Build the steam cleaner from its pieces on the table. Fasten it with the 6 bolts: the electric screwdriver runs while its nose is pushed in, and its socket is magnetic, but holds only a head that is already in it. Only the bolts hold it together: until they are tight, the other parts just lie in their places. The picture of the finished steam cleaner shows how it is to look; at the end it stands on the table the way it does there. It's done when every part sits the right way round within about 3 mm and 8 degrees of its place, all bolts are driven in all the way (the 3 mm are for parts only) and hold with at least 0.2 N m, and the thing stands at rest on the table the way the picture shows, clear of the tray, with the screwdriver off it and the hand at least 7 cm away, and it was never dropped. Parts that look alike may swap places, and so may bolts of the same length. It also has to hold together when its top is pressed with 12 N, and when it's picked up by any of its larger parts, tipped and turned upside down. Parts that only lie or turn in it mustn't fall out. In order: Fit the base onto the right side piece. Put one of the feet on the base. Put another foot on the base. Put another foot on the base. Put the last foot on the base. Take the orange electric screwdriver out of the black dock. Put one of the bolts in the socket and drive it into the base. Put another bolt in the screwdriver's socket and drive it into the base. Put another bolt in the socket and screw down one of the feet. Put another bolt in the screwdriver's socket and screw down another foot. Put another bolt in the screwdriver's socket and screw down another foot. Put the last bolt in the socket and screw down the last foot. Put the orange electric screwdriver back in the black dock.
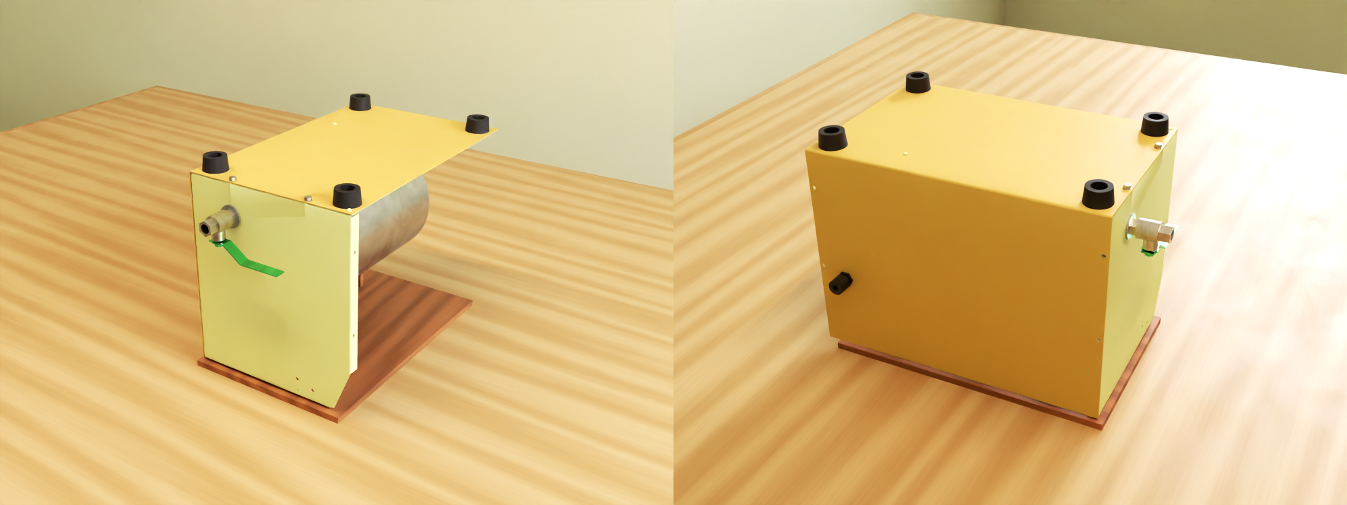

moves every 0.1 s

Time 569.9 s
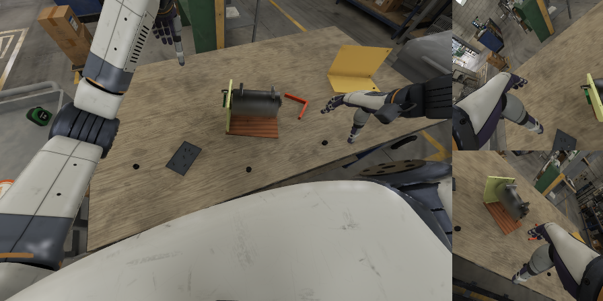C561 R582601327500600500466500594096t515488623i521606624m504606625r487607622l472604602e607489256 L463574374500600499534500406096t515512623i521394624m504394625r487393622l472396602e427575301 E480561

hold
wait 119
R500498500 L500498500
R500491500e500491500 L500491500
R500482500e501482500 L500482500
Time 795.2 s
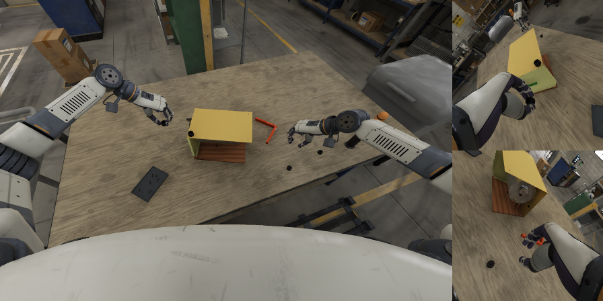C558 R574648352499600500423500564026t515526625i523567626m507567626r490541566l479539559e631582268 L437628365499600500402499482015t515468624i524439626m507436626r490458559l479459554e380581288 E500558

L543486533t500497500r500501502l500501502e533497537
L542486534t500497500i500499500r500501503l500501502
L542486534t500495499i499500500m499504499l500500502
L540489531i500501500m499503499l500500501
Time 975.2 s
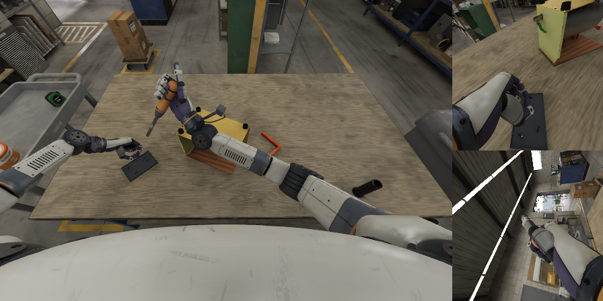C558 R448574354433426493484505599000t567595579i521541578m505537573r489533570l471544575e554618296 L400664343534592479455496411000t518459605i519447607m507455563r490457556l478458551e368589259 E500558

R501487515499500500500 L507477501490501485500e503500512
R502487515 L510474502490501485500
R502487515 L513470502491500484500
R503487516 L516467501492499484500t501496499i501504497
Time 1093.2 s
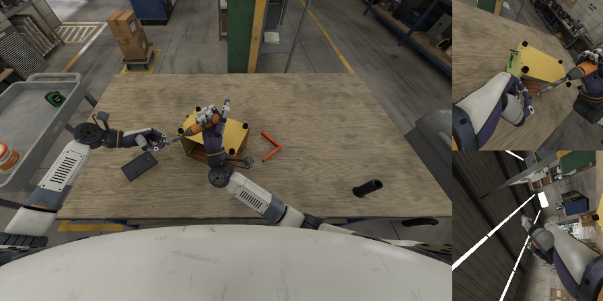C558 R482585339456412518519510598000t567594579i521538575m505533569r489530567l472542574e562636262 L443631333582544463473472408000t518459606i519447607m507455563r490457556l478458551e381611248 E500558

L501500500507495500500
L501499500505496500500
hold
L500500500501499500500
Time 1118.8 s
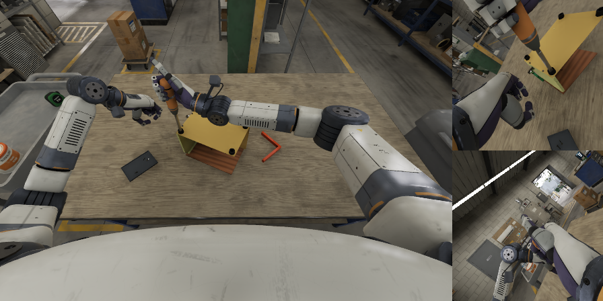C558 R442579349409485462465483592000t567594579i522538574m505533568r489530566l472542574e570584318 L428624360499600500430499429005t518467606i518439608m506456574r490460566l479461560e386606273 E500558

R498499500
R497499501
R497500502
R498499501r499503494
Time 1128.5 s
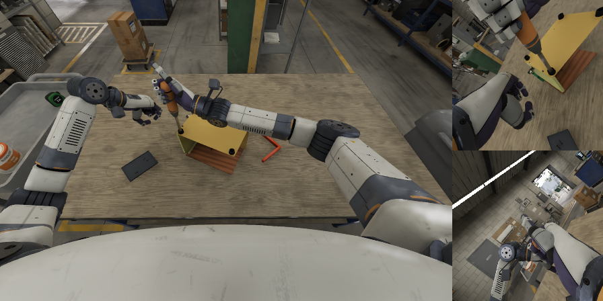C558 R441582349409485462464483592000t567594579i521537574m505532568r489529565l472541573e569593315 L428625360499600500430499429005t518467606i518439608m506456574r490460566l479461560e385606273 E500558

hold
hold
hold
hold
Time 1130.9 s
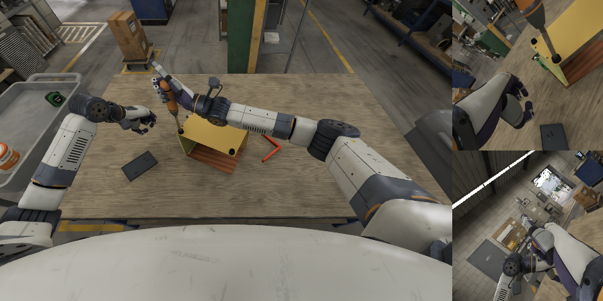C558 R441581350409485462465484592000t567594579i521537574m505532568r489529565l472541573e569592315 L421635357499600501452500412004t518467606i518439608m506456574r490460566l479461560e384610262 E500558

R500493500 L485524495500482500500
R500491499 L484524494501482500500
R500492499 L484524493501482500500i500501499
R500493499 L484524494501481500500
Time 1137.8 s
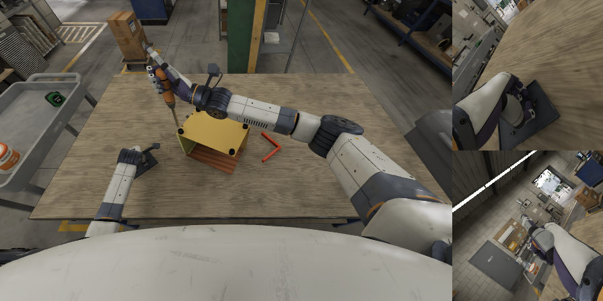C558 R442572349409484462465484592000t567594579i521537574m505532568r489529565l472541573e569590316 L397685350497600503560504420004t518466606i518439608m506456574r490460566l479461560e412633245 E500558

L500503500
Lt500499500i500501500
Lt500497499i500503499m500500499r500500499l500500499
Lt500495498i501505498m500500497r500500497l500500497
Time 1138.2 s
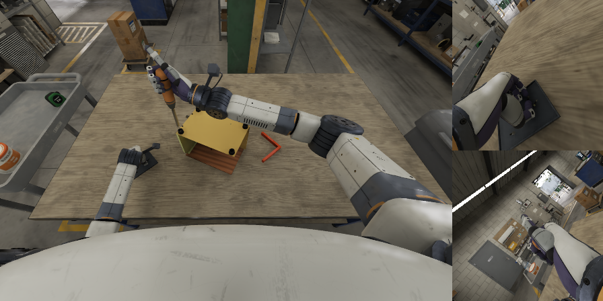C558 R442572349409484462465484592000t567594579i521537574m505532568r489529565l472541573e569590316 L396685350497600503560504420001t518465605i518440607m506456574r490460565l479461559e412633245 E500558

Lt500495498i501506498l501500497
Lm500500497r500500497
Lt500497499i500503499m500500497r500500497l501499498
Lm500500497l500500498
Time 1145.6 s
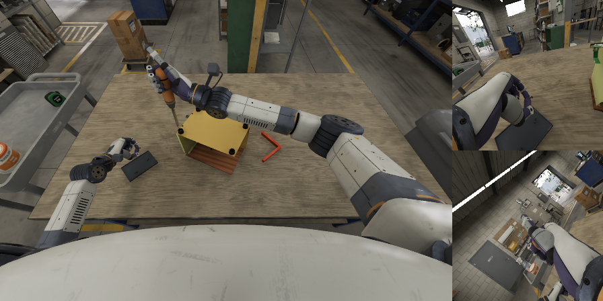C558 R442572349409484462465484592000t567594579i521537574m505532568r489529565l472541573e569590315 L403656349538583540529530409000t518459605i519447607m506455563r490457556l478458551e394622225 E500558

L516467498513508489500
L519462497512509489500
L521459495511509490500
L522456493509508490500
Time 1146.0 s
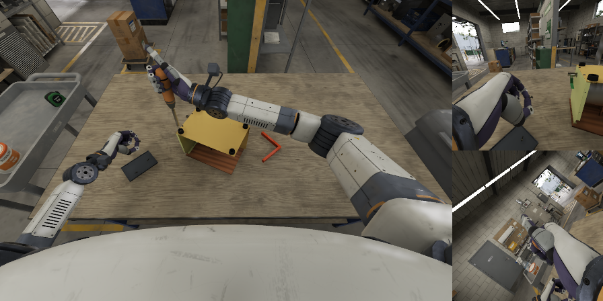C558 R442572349409484462465484592000t567594579i521537574m505532568r489529565l472541573e569590316 L412640347554570547524541412000t518459605i519447607m506455563r490457556l478458551e384612222 E500558

L523454490507508491500
L522453487502508491500
L518457486496508491500
L511469486490508491500
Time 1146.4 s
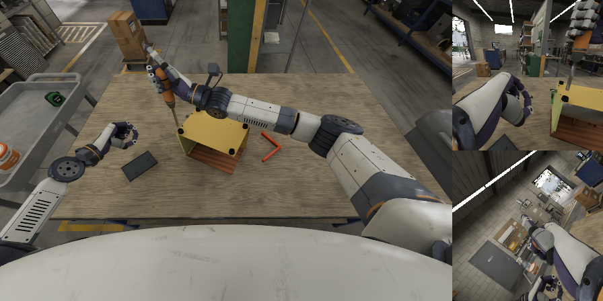C558 R442572349409484462465484592000t567594579i521537574m505532568r489529565l472541573e569590316 L420622342567562541520538410000t518459605i519447607m506455563r490457556l478458551e379606220 E500558

L505480487487507491500
L500490489486506490500
L497497491485505490500t500497499
L495502493485505489500
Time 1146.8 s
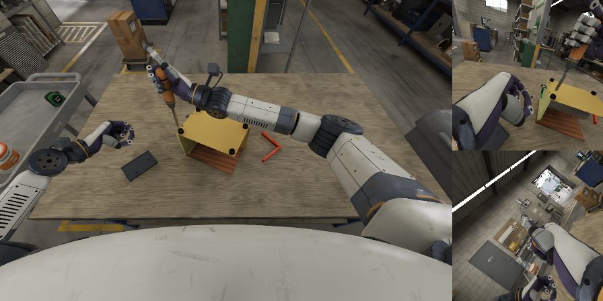C558 R442572349409484462465484592000t567594579i521537574m505532568r489529565l472541573e569590316 L420619337577559523516517403000t518459606i519447607m506455563r490457556l478458551e374599221 E500558

L495505494486505489500
L496508495487506489500
L496510495487507489500
L497512496487507489500
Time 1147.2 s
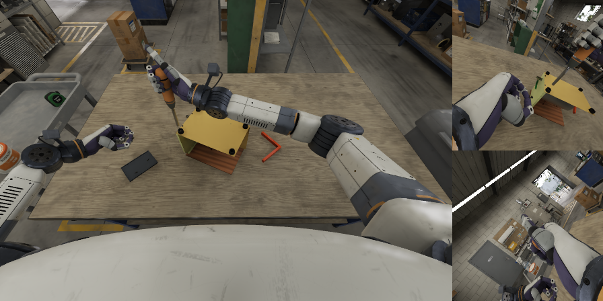C558 R442572349409484462465484592000t567594579i521537574m505532568r489529565l472541573e569590316 L419622335587549506509497400000t518459606i519447607m506455563r490457556l478458551e373599224 E500558

L498513496487507489500
L500514496487508489500
L500515496488509489500
L501515496489509489500
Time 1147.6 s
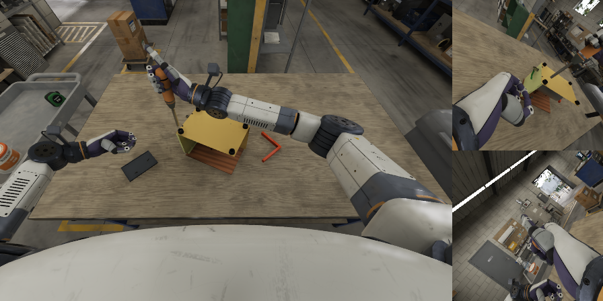C558 R442572349409484462465484592000t567594579i521537573m505532568r489529565l472541573e569590315 L419627332593534489496479402000t518459606i519447607m506455563r490457556l478458551e373601231 E500558

L502516496489509489500
L502517497489510490500
L503517498489510490500
L503516498490509491500
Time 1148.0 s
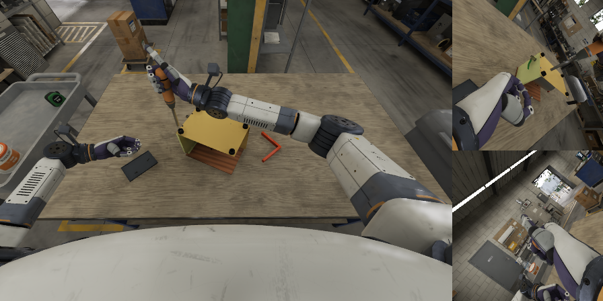C558 R442572349409484462465484592000t567594579i521537573m505532568r489529565l472541573e569590315 L420633331595517473479467408000t518459606i519447607m506455563r490457556l478458551e375605239 E500558

L504514498491508492500
L506509499493508493500
R500499499 L508502500494506494500
L509495502496504496500
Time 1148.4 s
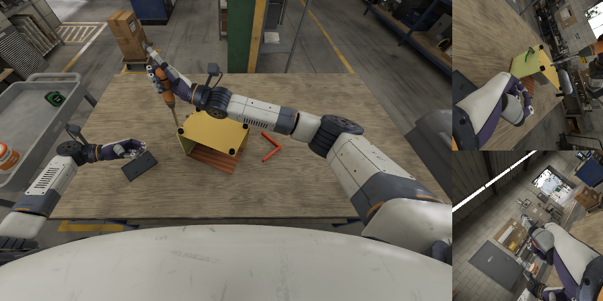C558 R442572349409484462465484592000t567594579i521537573m505532568r489529565l472541573e569590315 L422635330593506463468461413000t518459606i519447607m506455563r490457556l478458551e379609246 E500558

L508492503
L505494502
hold
hold
L500500500
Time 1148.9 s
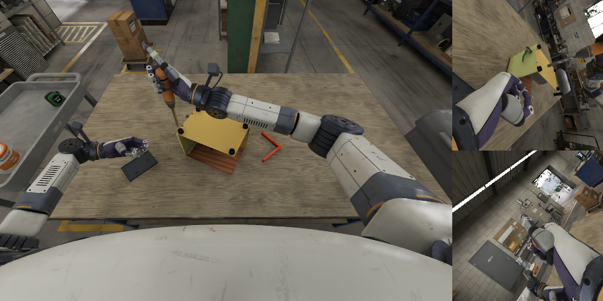C558 R442572349409484462465484592000t567594579i521537573m505532568r489529565l472541573e569590315 L424633331592504462467460415000t518459606i519447607m506455563r490457556l478458551e379609247 E500558

hold
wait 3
R500497499500500501500
R502493499498501504500
R504489498495502507500
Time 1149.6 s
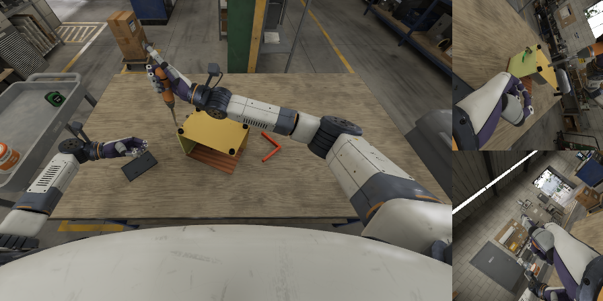C558 R442570349409481463465484592000t567594579i521537573m505532568r489529565l472541573e569591315 L424633331592504462467460415000t518459606i519447607m506455563r490457556l478458551e379609247 E500558

R506487497493503511500
R507487496492504513500
R508491497492504515500
R507495497491504515500
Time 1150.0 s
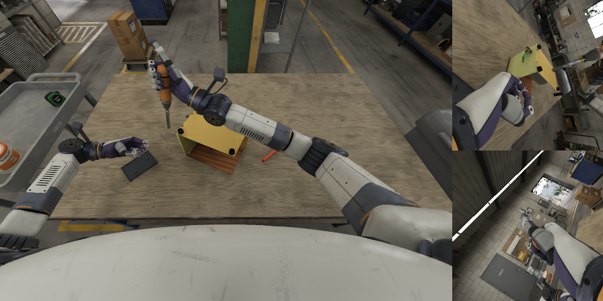C558 R445565349412463470472488595000t567594579i521537573m505532568r489529565l472541573e565606307 L424633331592504462467460415000t518459606i519447607m506455563r490457556l478458551e379609247 E500558

R507500498491504515500
R507504497491505515500
R508508497491505515500
R507512496491504515500
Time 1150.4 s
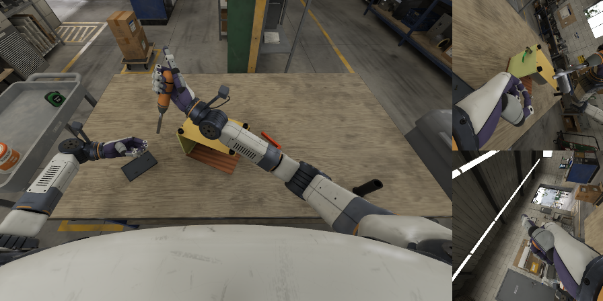C558 R448565348419445480479495598000t567594579i521537573m505532568r489529565l472541573e558619294 L424633331592504462467460415000t518459606i519447607m506455563r490457556l478458551e379609247 E500558

R507514497492504514500
R503517497493503512500
R499519496494502509500
R494518495496501506500
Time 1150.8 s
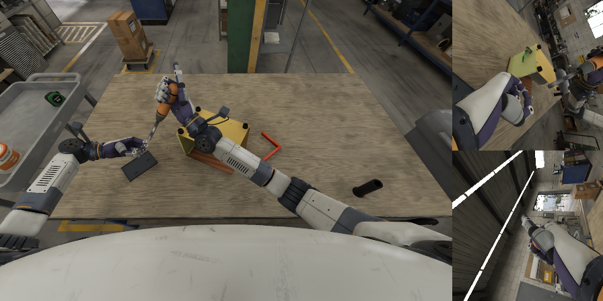C558 R450572347431428491484503599000t567594579i521537573m505532568r489529565l472541573e553625286 L424633331592504462467460415000t518459606i519447607m506455563r490457556l478458551e379609247 E500558

R491515494
R491511495
hold
hold
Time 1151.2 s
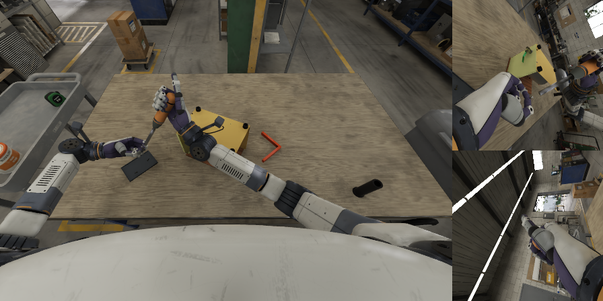C558 R447577346433426492485504599000t567594579i521537573m505532568r489529565l472541573e551626284 L424633331592504462467460415000t518459606i519447607m506455563r490457556l478458551e379609247 E500558

hold
Lt499497498
R500499500
hold
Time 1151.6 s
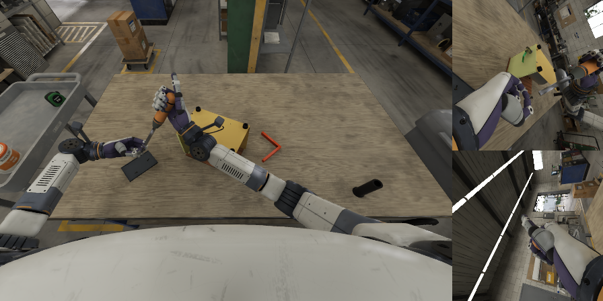C558 R447577346433427492485504599000t567594579i521537573m505532568r489529565l472541573e551626284 L424633331592504462467460415000t517459605i519447607m506455563r490457556l478458551e379609247 E500558

Lt500497499
hold
hold
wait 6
L500499500502497501500e496496494
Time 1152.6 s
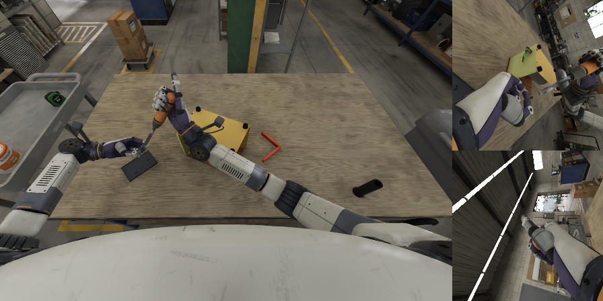C558 R447577346433427492485504599000t567594579i521537573m505532568r489529565l472541573e551626284 L424633331592504462467460415000t517459605i519446607m506455563r490457556l478458551e379609247 E500558

L500498500505493503500
R500499499500500501500 L500497499508490504500
L501497498509488505500
L501497498510487505500
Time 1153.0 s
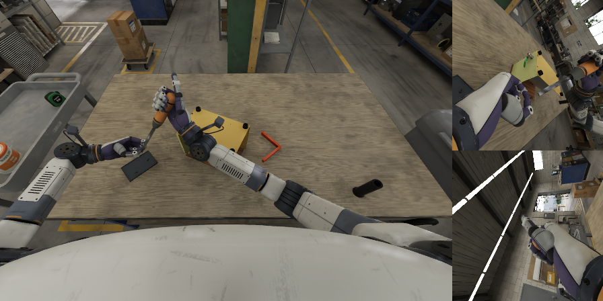C558 R447577346433426492485504599000t567594579i521537573m505532568r489529565l472541573e550626284 L424633331596512474479467408000t517459605i519446607m506455563r490457556l478458551e377607240 E500558

L501497499510487505500
L501496499509488505500
Rr500503494 L501496499508489504500
L501498499507490503500
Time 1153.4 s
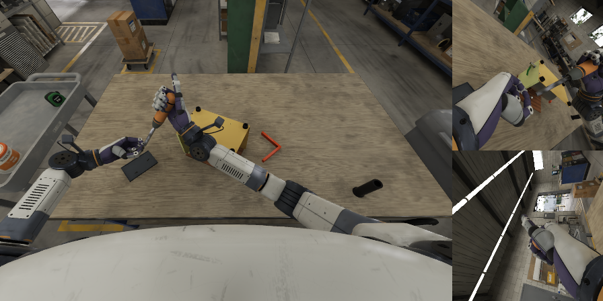C558 R447577346433426492485504599000t567594579i521537573m505532568r489529565l472541573e550626284 L425632332597521492497478402000t517459605i519446607m506455563r490457556l478458551e378607230 E500558

L501499499507491503500
L501499499505493503500
L500499500504495502500
L500500500502497501500
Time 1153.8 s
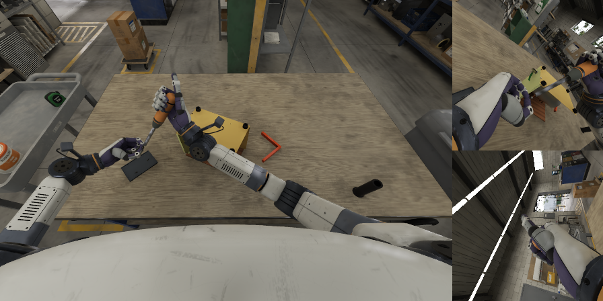C558 R447577346433426492485504599000t567594579i521537573m505532567r489529565l472541573e550626284 L425631332597524504507486401000t517459605i519446607m506455563r490457556l478458551e380609224 E500558

hold
hold
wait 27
L501498501
L504496502
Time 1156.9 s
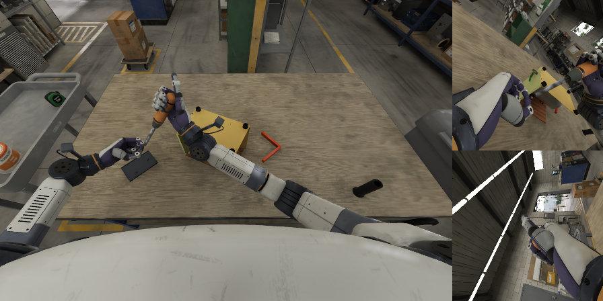C558 R447577346433426492485504599000t567594579i521537573m505532567r489529565l472541573e550626284 L425631332597525505509486401000t517459605i519446607m506455563r490457556l478458551e380609224 E500558

L505495502
L503495502
L502496501
L502497501
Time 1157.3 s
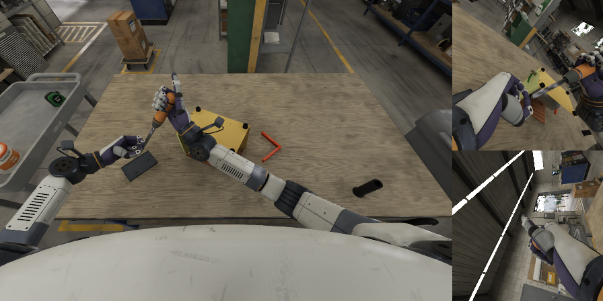C558 R447577346433426492485504599000t567594579i521537573m505532567r489529565l472541573e550626284 L426629333597525505509486401000t517459605i519446607m506455563r490457556l478458551e380608224 E500558

Lt501497499
L503499501
L503500501t501498499
Li501503498m500500501r500501501l501501501
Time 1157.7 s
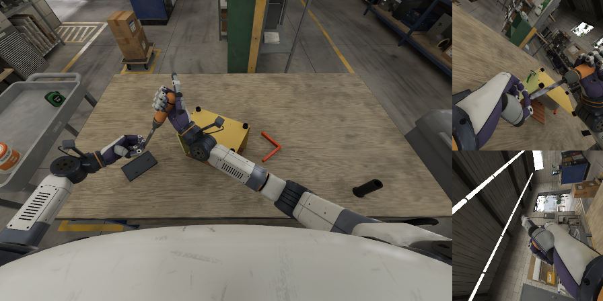C558 R447577346433426492485504599000t567594579i521537573m505532567r489529565l472541573e551626284 L427629333597525505508486401000t517459605i519446607m506455563r490457556l478458551e380608225 E500558

L501501501m500500502r500501502
L501501500l501501501
Lm500500502l500500501
hold
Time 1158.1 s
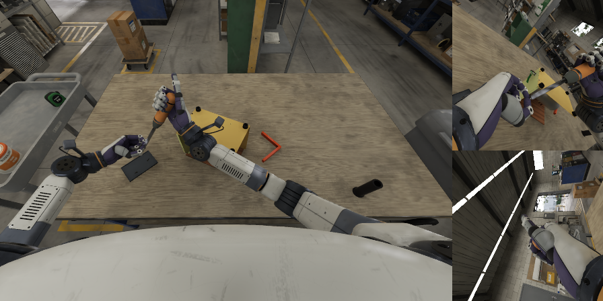C558 R447577346433426492485503599000t567594579i521537573m505532567r489529565l472541573e551626284 L427630333597525505508486401000t517459605i519446607m506455566r490458558l478459553e380609225 E500558

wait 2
L500500500501500501500r500500501
L501500500504495502500l501500501
L501501500508489504500m500501501
L501500498510485506500
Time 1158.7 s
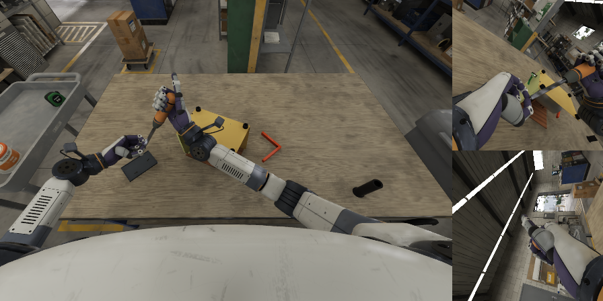C558 R447577346433426492485503599000t567594579i521537573m505532567r489529565l472541573e551626284 L428630334596527513515492401000t517459605i519446607m506456566r490458559l479459554e382610222 E500558

L500499498511484509500e510502475
L500499498510483510500
L499499499509483509500t501498500
L500500499508483508500
